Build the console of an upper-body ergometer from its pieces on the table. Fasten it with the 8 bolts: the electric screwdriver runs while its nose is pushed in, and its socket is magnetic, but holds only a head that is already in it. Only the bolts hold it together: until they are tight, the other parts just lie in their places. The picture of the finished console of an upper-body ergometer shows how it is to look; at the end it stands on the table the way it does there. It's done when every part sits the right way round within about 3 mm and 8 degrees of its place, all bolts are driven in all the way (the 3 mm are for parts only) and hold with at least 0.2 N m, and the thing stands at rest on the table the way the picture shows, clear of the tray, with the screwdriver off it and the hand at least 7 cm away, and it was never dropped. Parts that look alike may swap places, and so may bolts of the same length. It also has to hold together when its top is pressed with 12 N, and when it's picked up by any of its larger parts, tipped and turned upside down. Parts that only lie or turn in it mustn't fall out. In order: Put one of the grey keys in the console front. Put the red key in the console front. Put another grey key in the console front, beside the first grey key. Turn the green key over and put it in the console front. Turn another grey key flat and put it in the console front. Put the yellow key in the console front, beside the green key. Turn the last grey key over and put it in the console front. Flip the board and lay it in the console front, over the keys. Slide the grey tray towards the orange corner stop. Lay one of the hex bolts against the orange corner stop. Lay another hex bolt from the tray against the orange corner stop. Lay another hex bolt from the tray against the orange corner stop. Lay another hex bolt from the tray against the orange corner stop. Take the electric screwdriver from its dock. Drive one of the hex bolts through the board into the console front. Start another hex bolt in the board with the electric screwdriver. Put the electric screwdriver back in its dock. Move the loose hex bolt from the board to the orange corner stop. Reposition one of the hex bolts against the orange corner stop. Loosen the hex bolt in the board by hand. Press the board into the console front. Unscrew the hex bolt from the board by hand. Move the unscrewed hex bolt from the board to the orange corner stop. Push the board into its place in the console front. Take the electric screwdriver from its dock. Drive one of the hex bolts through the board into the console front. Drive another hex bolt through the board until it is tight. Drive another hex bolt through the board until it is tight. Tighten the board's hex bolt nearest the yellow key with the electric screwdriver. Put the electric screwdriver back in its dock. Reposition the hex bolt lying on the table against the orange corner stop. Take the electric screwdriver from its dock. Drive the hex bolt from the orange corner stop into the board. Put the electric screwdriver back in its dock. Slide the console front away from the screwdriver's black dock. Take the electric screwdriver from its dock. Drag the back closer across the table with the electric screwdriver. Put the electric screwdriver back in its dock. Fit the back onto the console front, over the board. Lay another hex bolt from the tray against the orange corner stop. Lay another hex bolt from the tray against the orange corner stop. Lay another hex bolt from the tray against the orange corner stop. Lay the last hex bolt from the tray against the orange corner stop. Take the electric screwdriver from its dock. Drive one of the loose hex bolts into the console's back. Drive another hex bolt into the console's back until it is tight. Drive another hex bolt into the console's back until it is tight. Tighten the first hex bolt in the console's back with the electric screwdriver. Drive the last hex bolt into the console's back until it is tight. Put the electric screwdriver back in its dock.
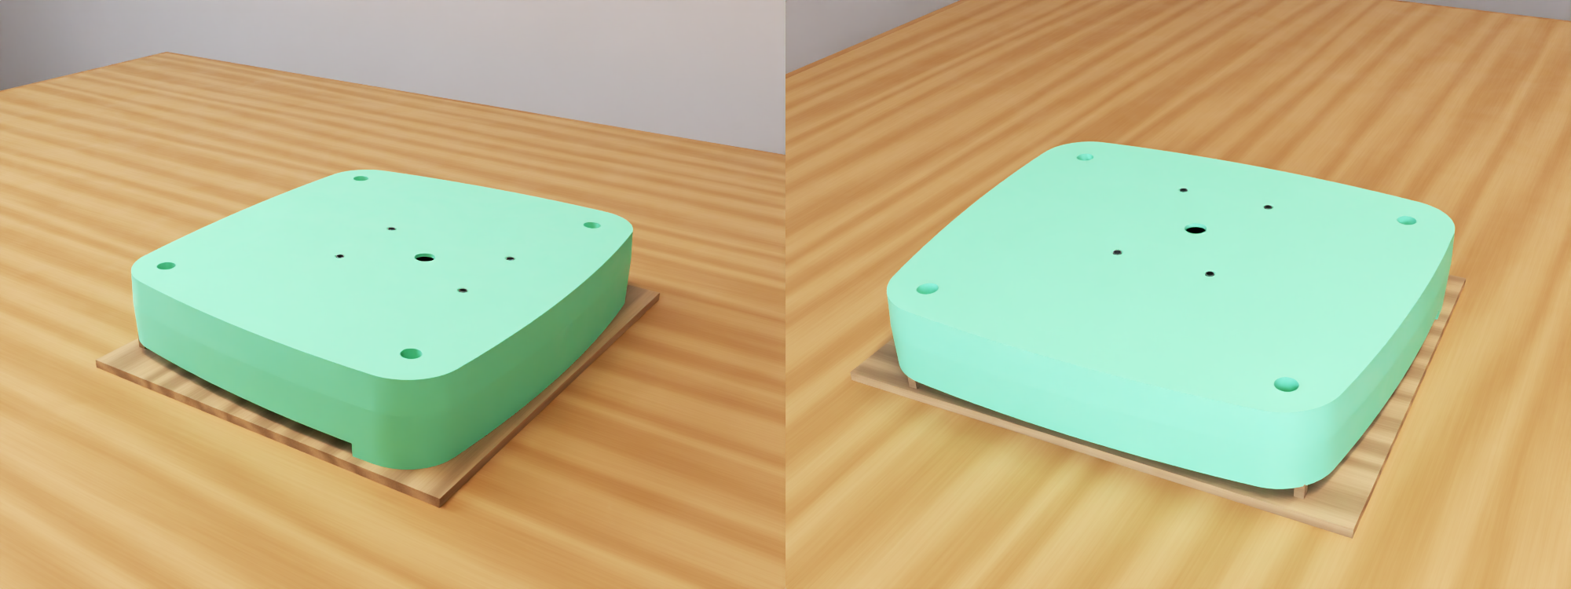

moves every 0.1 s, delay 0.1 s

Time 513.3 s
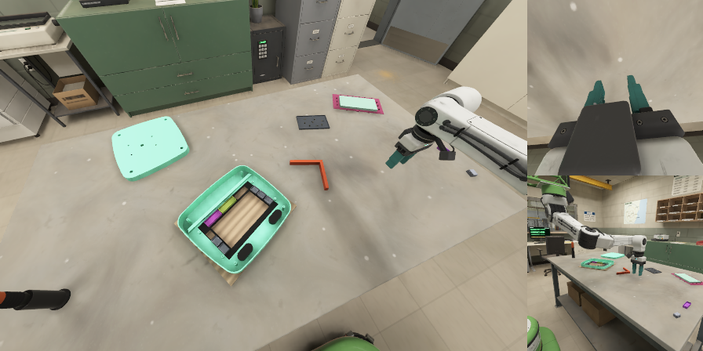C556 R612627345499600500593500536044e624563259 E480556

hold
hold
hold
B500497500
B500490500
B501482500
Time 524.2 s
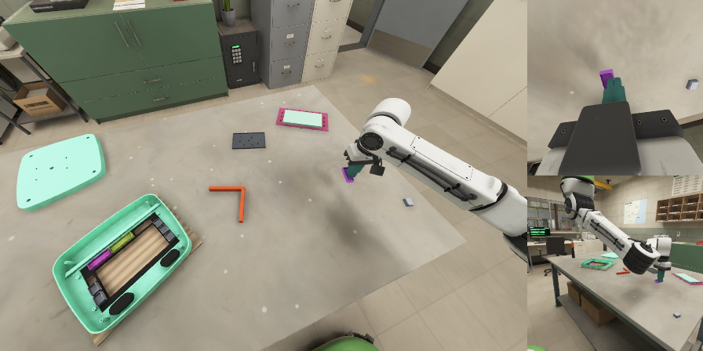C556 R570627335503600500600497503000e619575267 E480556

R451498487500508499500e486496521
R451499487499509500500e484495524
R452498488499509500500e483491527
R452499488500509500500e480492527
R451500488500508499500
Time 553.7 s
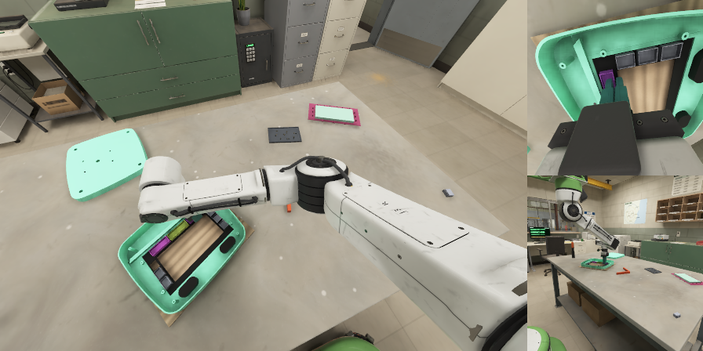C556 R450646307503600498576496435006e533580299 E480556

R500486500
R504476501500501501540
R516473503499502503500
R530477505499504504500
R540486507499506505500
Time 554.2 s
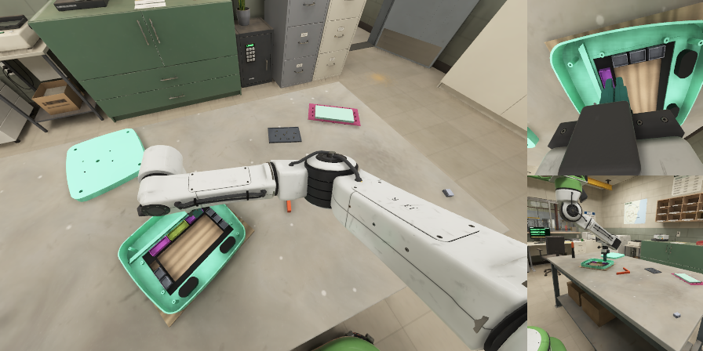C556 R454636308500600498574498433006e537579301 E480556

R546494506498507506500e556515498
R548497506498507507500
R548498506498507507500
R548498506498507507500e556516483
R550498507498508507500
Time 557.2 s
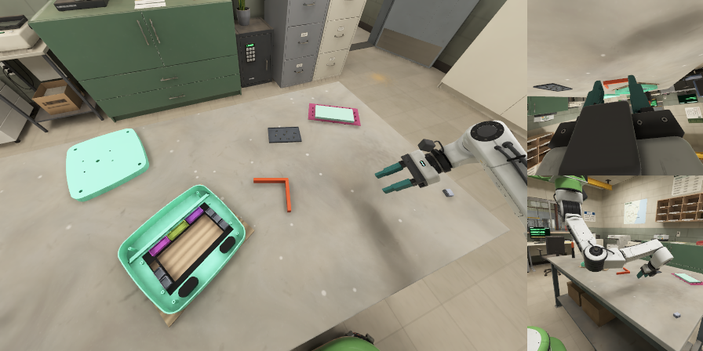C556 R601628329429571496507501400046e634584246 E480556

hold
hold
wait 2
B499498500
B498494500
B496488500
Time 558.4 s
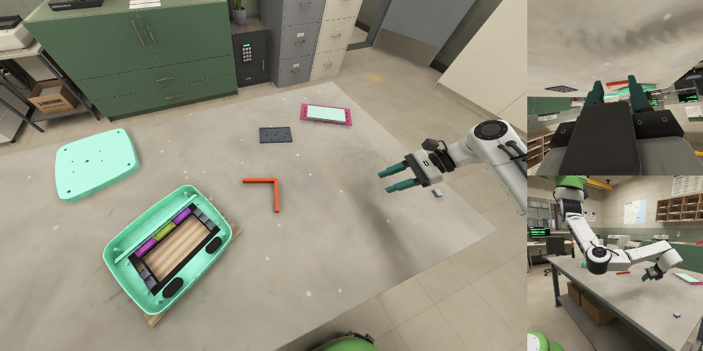C556 R596624330429571496506501400046e628579247 E480556

B486458499
B486455500
B486453500
B485452499
B485453499
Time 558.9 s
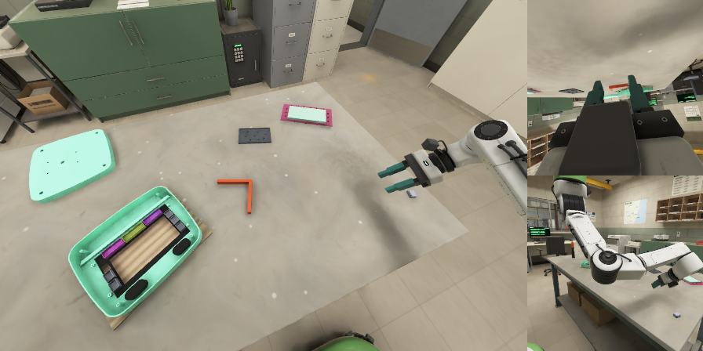C556 R600624327429571496506501400046e631580243 E480556

B485454500
B486456500
B487459500
B488463500
B490467499
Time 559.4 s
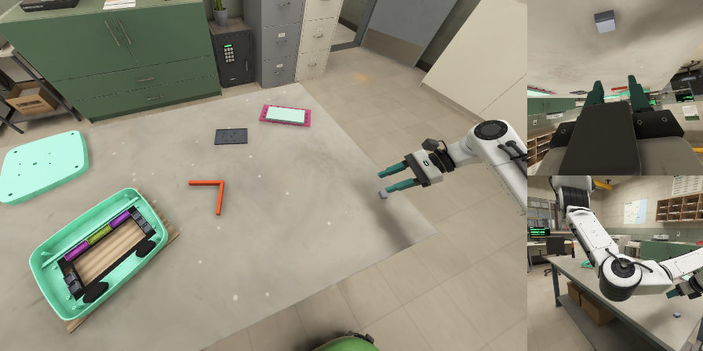C557 R598626327429571496507501400046e629581244 E480556

B491472499
B493478500
B495484500
B497490500
hold
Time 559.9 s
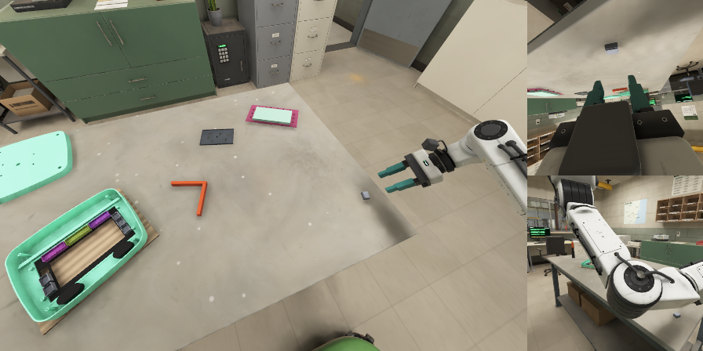C556 R598624330429571496507501400046e630580247 E480556

hold
hold
hold
hold
hold
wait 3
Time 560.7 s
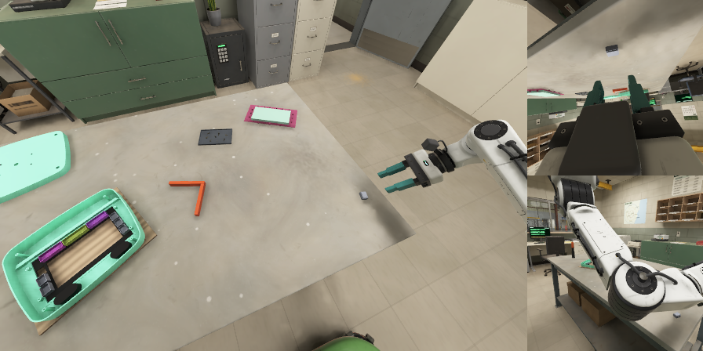C556 R600624322429571497505501400046e630579239 E480556

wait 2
R500503500
R501511501
R501519501
R500521501
R500517500
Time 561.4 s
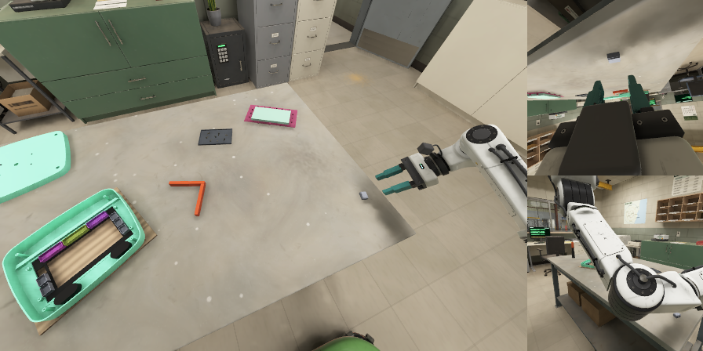C556 R600630323429571497505500400046e628581240 E480556

R500509500
R500503500
hold
hold
hold
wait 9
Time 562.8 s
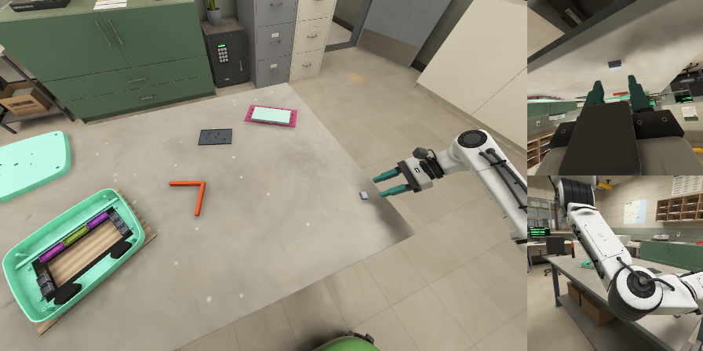C556 R600633323429571497505501400046e627582240 E480556

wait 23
R499502499500500500491
R495508498
R491514498
R489516498
R490515498
R493513498
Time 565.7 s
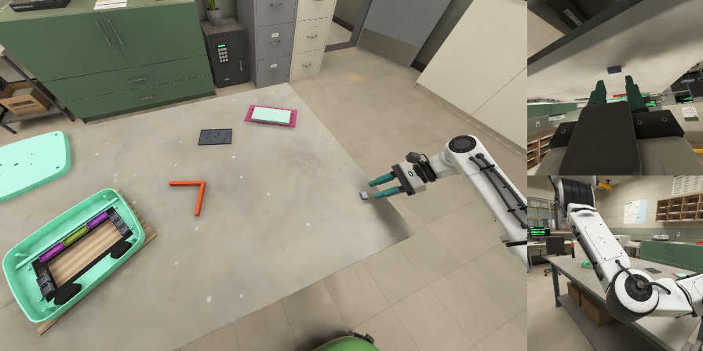C556 R597637322429571497505501400037e625585239 E480556

R495510499
R496509500e499501501
R496507500
hold
hold
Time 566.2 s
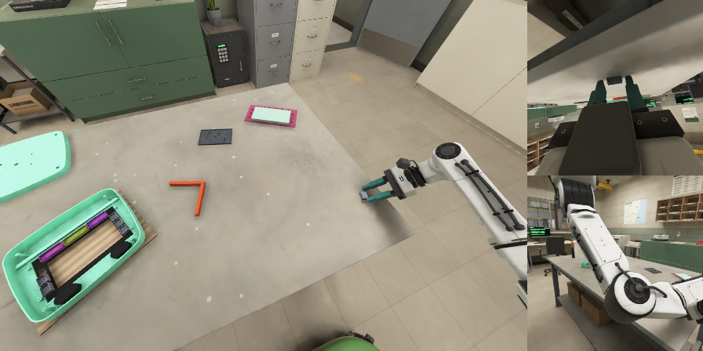C556 R594643322429571497505501400037e624587239 E480556

hold
hold
hold
R500500500500500500479
hold
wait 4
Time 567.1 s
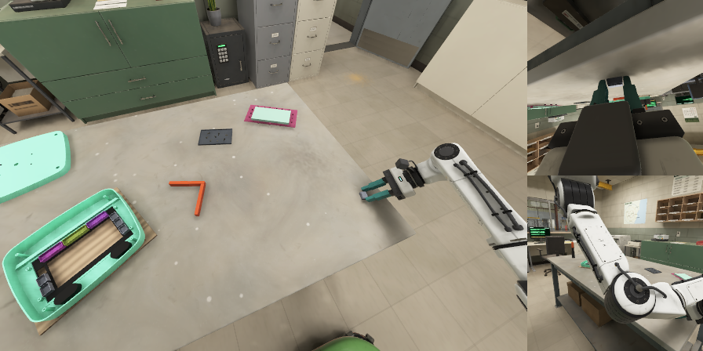C556 R594643322429571497505501400026e624587239 E480556

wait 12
R500498500
R501491500502499499500
R501484499506497498500
R501486499513493495500
R500493500520490492500
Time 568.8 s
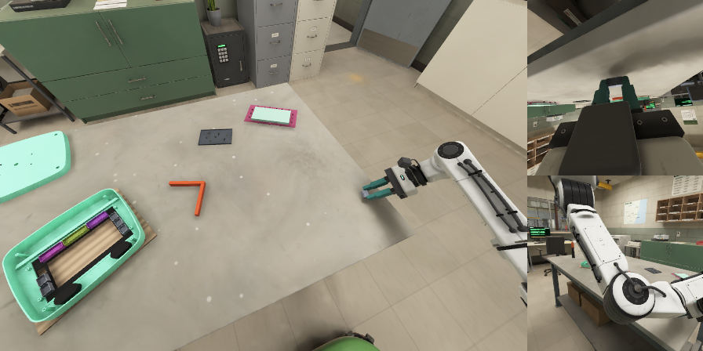C556 R594640322430572498507504400026e624587238 E480556

R499497500523489491500
R499497499523489491500
R499497499522489490500e497506476
R499497500522488489500
R500497500521488488500
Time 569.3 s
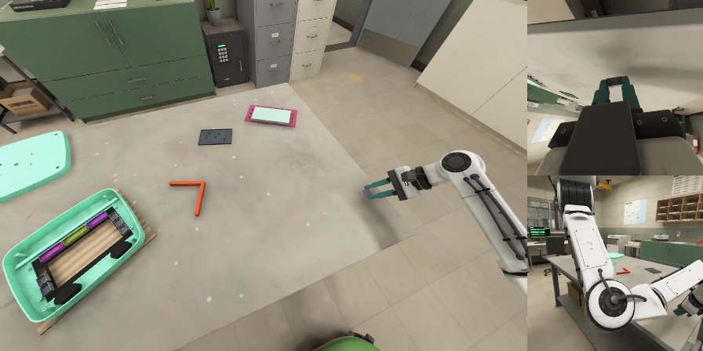C556 R594637321443581517531540414026e623591224 E480556

R499498500521488487500
R499499500520488486500
R499500500519487485500
R499500499518487485500
R499500499518488484500e496503480
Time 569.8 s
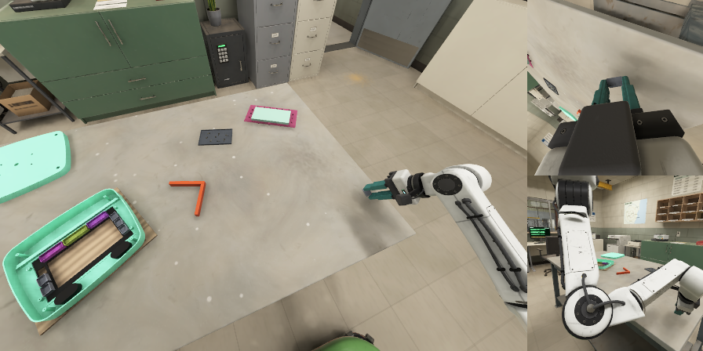C556 R594637322457583534558555439026e620594215 E480556

R500500499517488483500
R500501500516488482500
R500502500515488481500
R500503499515488480500
R501503499514488479500
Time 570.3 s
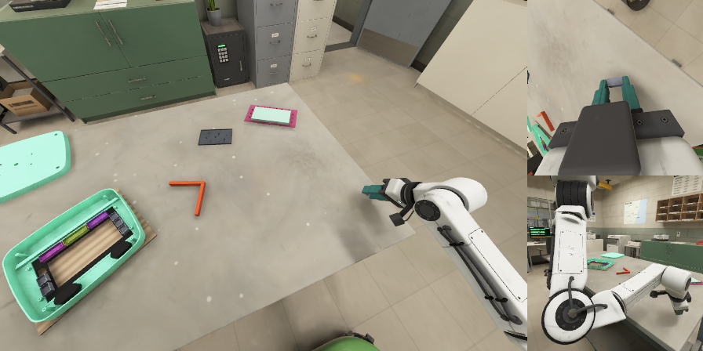C556 R593637321474582551584545471026e617595206 E480556

R501503499513488479500
R500504499512489479500
R500504499512489479500
R499504499510491482500
R500505499508493487500
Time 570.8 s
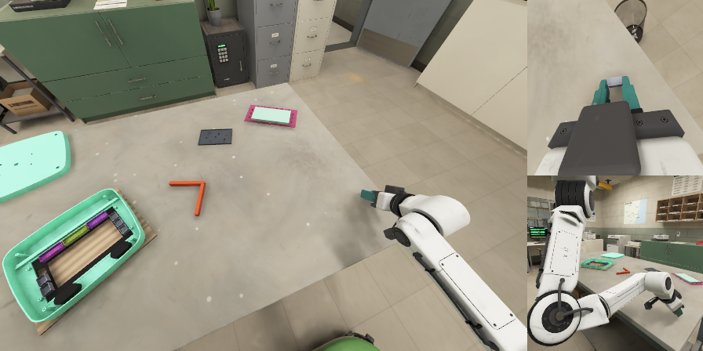C556 R594639321493574567600509500026e613597197 E480556

R500507500504496493500
R501508500502499497500
R500506500
R501503500500500500500
R500500500
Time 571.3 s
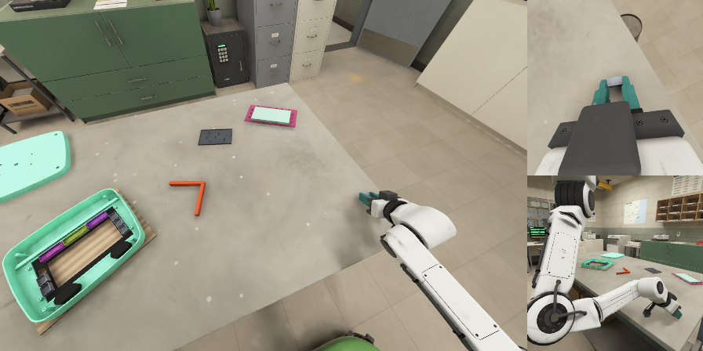C556 R594642320497570571600500505026e611598196 E480556

hold
hold
hold
R500502500
R500504500
R500505500
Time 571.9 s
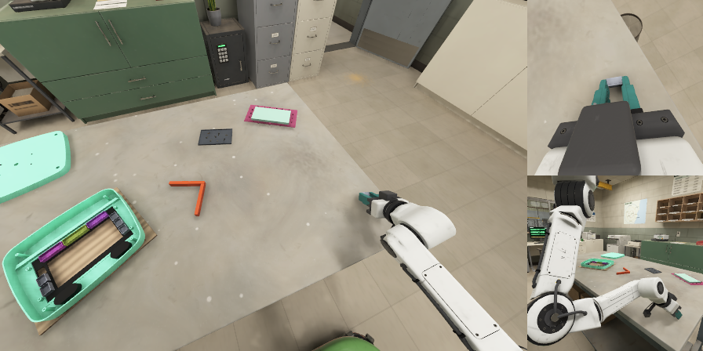C556 R594643321497571571600500505026e611598196 E480556

R500500500
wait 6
R500500500500500500514
R500500500500500500511
hold
hold
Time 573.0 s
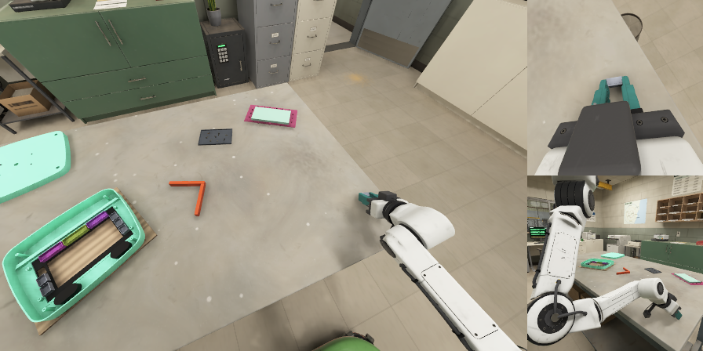C556 R594643321497571571600500505026e611598196 E480556

hold
hold
hold
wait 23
R500497499500500500509
R500488496499500500500
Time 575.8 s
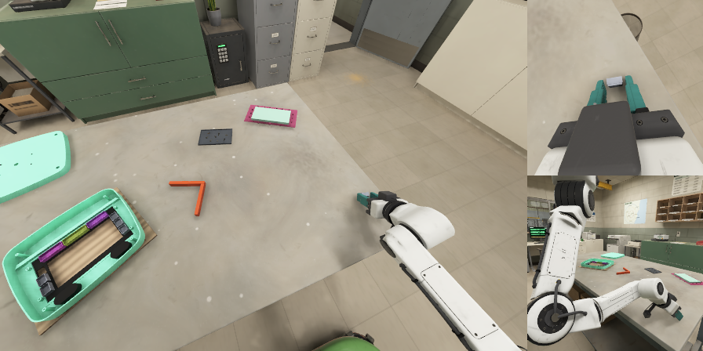C556 R594643320497571571600500505037e611598196 E480556

R500481494496500500500
R500484497489500499500
R499492502483500499500
R499497504480500499500
R499498504480500499500
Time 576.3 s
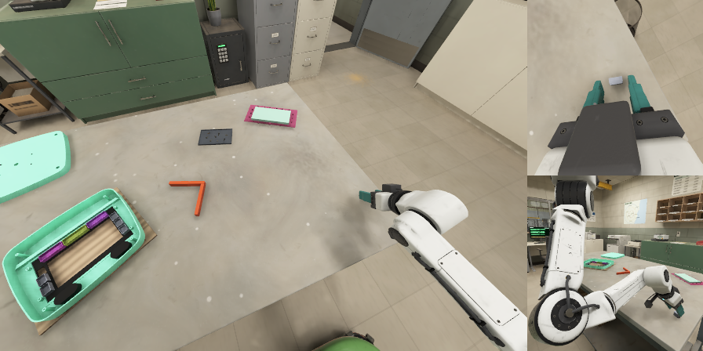C556 R593637320497584554600500505046e621592207 E480556

R500498504480500498500
R501497504480500498500
R501497504480500499500
R500497504480500499500
R500497503480500499500
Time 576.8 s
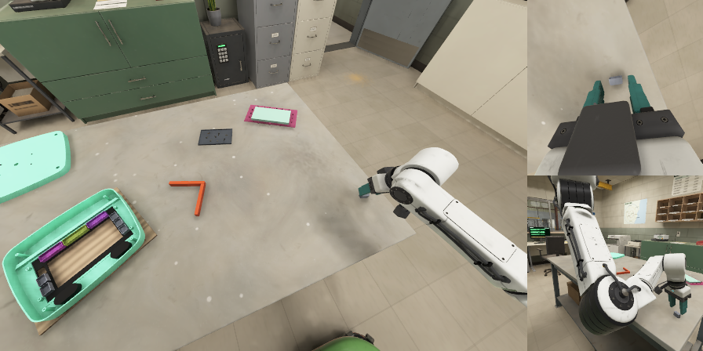C556 R593636322499597525600500505046e627586226 E480556

R500497503480500499500
R500497503480500499500
R499498503480500498500e497481543
R500498504480500498500e500472545
R500498504480500499500e500463547
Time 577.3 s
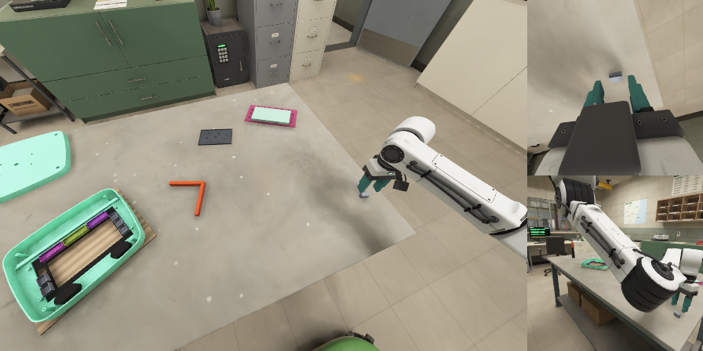C556 R593635324501599485600500505046e627575254 E480556

R500498504480500499500e496461547
R500498504480500499500e490462547
R500498504480500499500e483466546
R500497505481500499500e477470545
R500497504481500499500e470475543
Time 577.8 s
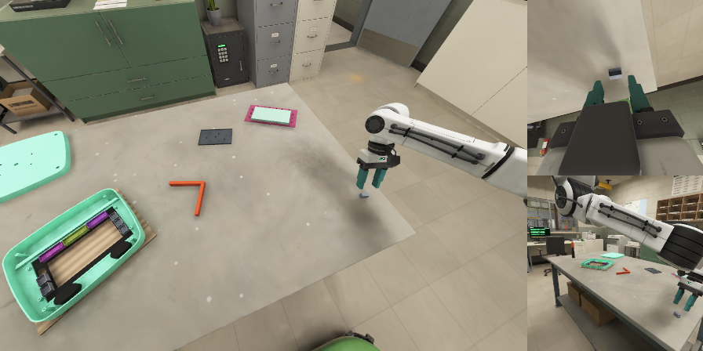C556 R593634326502587451600501505046e621556278 E480556

R500498504481500498500e464482541
R500497504483500499500e461489535
R500498504486500499500e465496527
R500498502
hold
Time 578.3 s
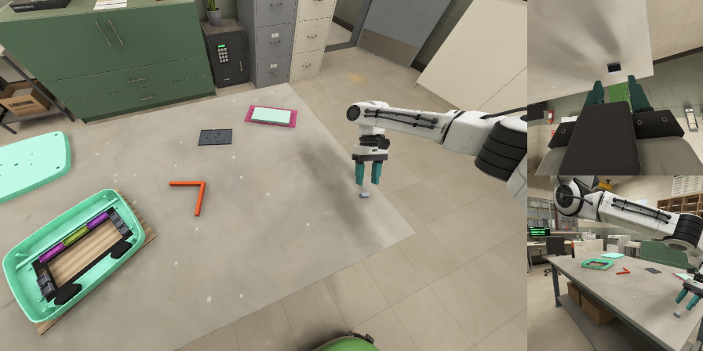C556 R593634328503571430600501505046e606551293 E480556

R501498500500500500500
hold
hold
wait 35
R500501499500500500491
R501506496
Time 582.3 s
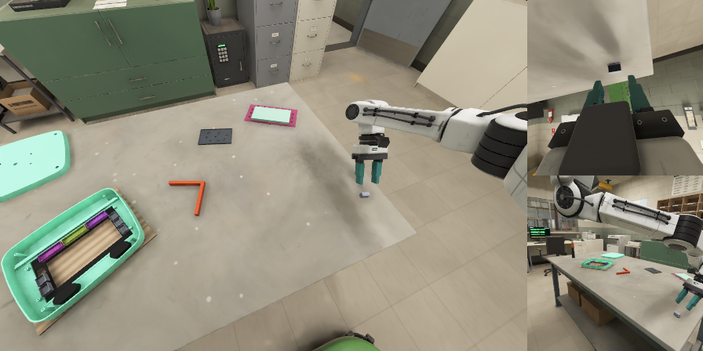C556 R593633328503571430600501505046e605551294 E480556

R501512493
R502515491
R502515492
R501512494
R500509496
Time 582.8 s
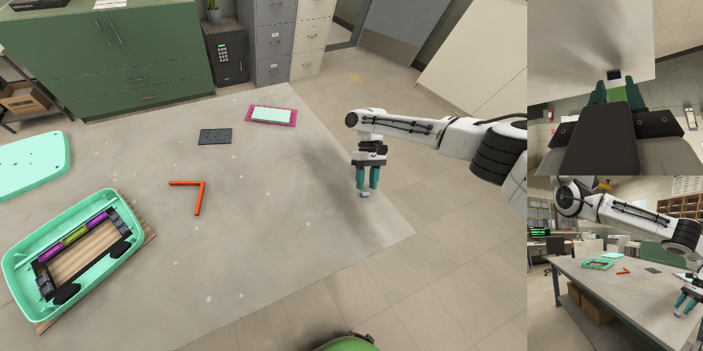C556 R594639324503571429600501505037e606555292 E480556

R500507496
R500506496
R500504497
hold
hold
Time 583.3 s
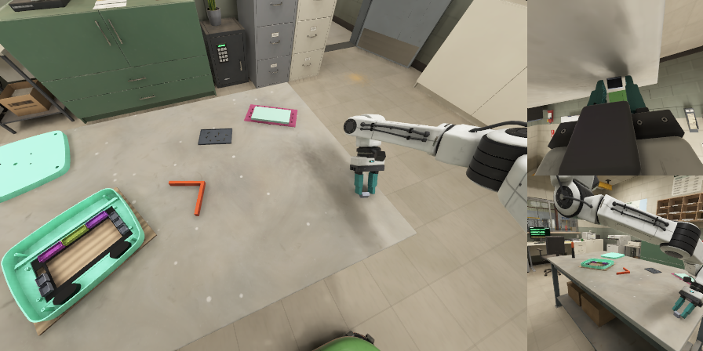C556 R594642323503571429600501505037e606556291 E480556

hold
hold
R500499500500500500479
hold
hold
R500500500
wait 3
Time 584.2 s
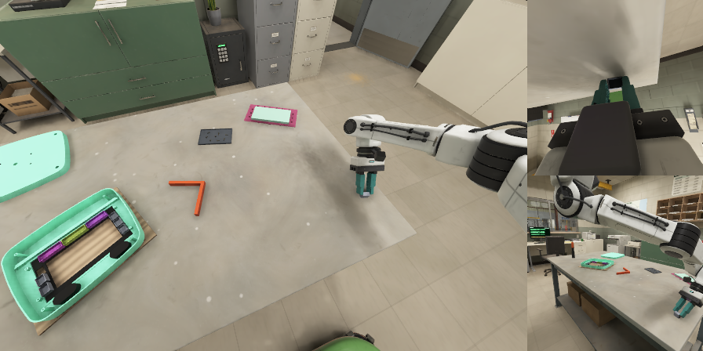C556 R594642323503571429600501505026e606556291 E480556

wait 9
R500498500
R501491500502499502500
R501483500504498505500e517484493
R500486499508497510500
R499494499511495515500
R500499498513494518500
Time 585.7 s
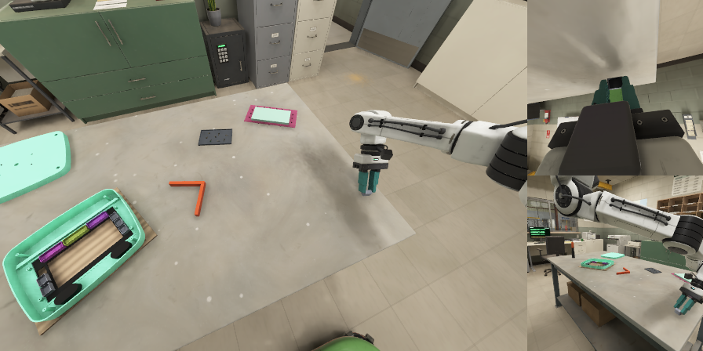C556 R594638323500575434599507508026e612552288 E480556

R499498499514493518500
R500498499515493518500
R499498498515493517500e526500470
R500498498515493516500
R500498499516492515500
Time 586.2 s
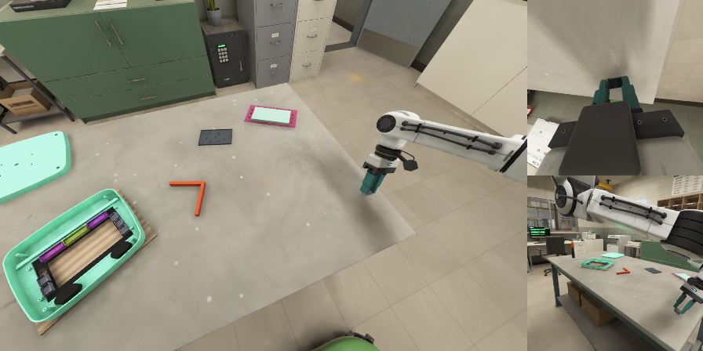C556 R594637322480588456590535528026e630552270 E480556

R500499499517492515500
R500499499518492514500
R500500499518492513500
R500501499518492512500e512511466
R500501500519492511500
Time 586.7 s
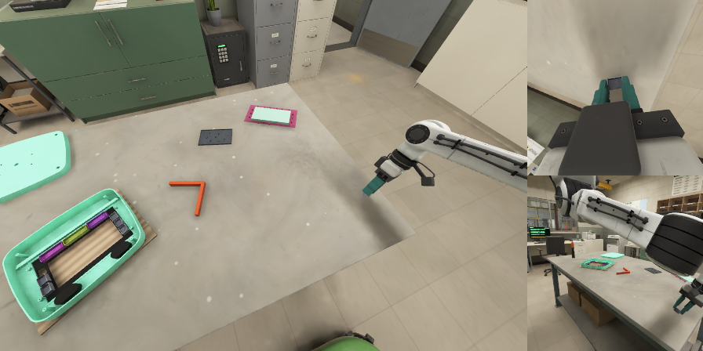C556 R594637322462591481574542553026e637558252 E480556

R500501500520492510500
R500500500520492509500
R500501499521493508500
R501502499521493508500
R502503499521493507500e497518466
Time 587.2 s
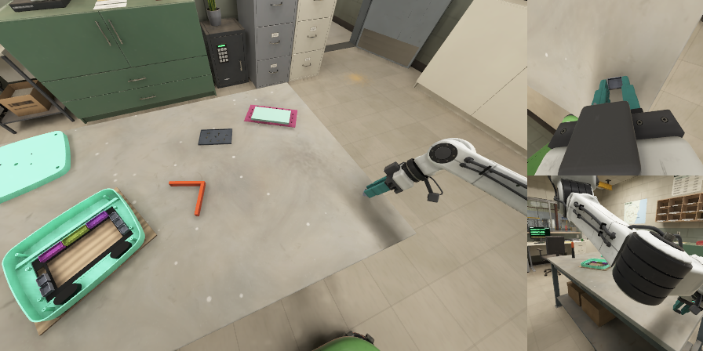C556 R594637321450586504560531574026e639565237 E480556

R502504500522493506500
R501504499522494506500
R501504499519495505500
R501504499515496504500
R501506499509497502500
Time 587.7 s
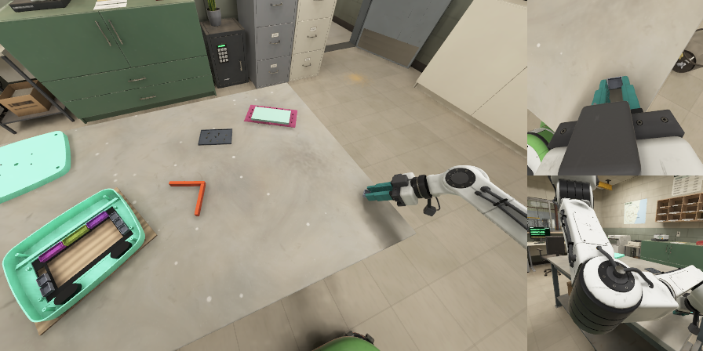C556 R595639321440574529549506587026e635575221 E480556

R501508499
R500506500
hold
hold
hold
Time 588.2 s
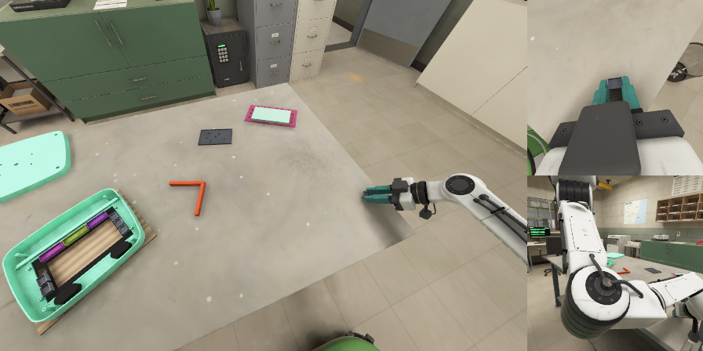C556 R595642321438571533546499589026e633579218 E480556

hold
R500500500
R500502500
R500504500
R500505501
R500504501
R500500500
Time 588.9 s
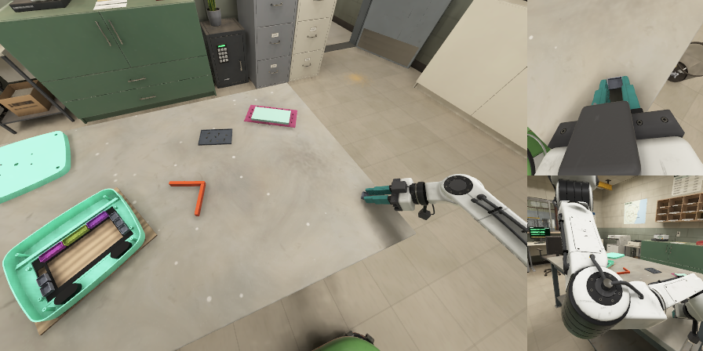C556 R595643321437570533546500589026e633579219 E480556

hold
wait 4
R500500500500500500514
R500500500500500500511
hold
hold
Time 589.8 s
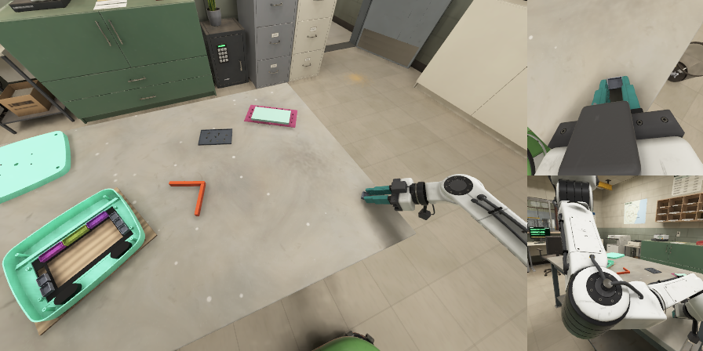C556 R595643321437571533546500589030e633579218 E480556

hold
hold
hold
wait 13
R501495499500499500507
R504486498500498499500
